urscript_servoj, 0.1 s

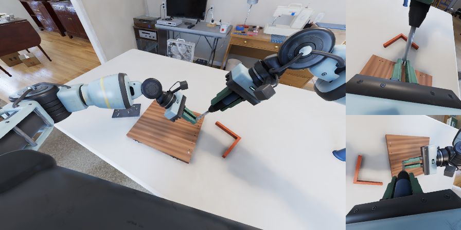R joints 126 38 -85 102 -71 70 -116, 509 -64 982, 0 50 -87, 0 87 50, 32. L joints 106 38 -85 102 109 -44 139, 509 7 878, 0 -79 -61, -100 0 0, 11. Torso joints 358. Base. Head 14 50. Camera 206 19 1254, 62 16 -77, 24 -97 0
servoj([2.2021, 0.6566, -1.4782, 1.7817, -1.2399, 1.2271, -2.0309]) # right
rq_move(181) # right
servoj([1.8423, 0.6613, -1.4763, 1.7715, 1.8985, -0.7652, 2.4300]) # left
rq_move(230) # left
set_torso([0.358])
set_base([0.000, 0.000, 0.0000])
set_head([0.2474, 0.8741])

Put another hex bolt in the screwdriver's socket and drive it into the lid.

servoj([2.2020, 0.6570, -1.4766, 1.7815, -1.2368, 1.2275, -2.0323]) # right
rq_move(255) # right
servoj([1.8437, 0.6733, -1.4702, 1.7780, 1.9057, -0.7719, 2.4258]) # left
rq_move(233) # left
set_base([0.000, 0.000, -0.0001])
set_head([0.2490, 0.8741])
